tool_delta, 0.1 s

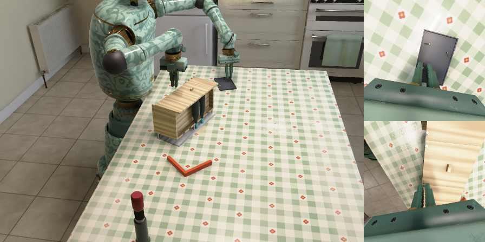R -61 746 1481, 0 100 0, 96 0 -28, 6. L 230 923 1907, 3 98 -21, -99 0 -15, 11. Base. Camera 1723, -2 54 84, 100 4 0

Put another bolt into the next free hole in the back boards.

R501500506500500500497 L501500514500500500498
